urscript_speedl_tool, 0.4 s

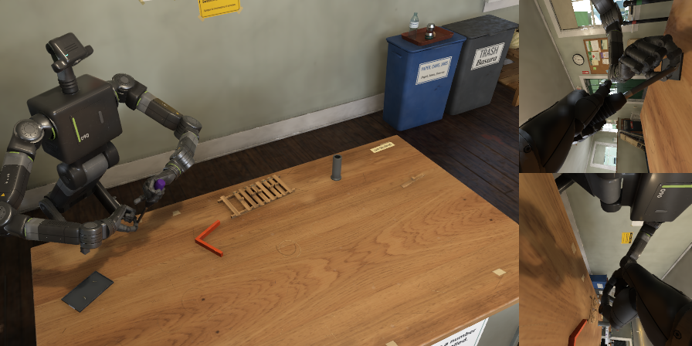R -493 1123 1238, 71 61 36, -29 -22 93, 0, tips 17 40 107, 19 51 109, 6 45 63, -10 43 56, -22 41 51. L -401 1003 1179, 11 45 -89, 85 42 32, 0, tips 64 -96 79, 21 -29 73, 5 -27 62, -11 -25 57, -29 -45 74. Base. Camera 2001, -3 59 80, 100 5 0

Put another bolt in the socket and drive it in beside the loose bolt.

speedl(in_tool([0.000, 0.002, 0.002, -0.16, -0.01, -0.03]), a=5) # right
rq_move(255) # right
set_thumb([0.000, 0.000, 0.000]) # right
set_index([0.000, 0.000, 0.000]) # right
set_middle([0.000, 0.000, 0.000]) # right
set_ring([0.000, 0.000, 0.000]) # right
set_little([0.000, 0.000, 0.000]) # right
speedl(in_tool([-0.003, -0.007, 0.000, 0.16, -0.01, 0.02]), a=5) # left
rq_move(255) # left
set_thumb([0.000, 0.000, 0.000]) # left
set_index([0.000, 0.000, 0.000]) # left
set_middle([0.000, 0.000, 0.000]) # left
set_ring([0.000, 0.000, 0.000]) # left
set_little([0.000, 0.000, 0.000]) # left
set_base([0.000, 0.000, 0.000])
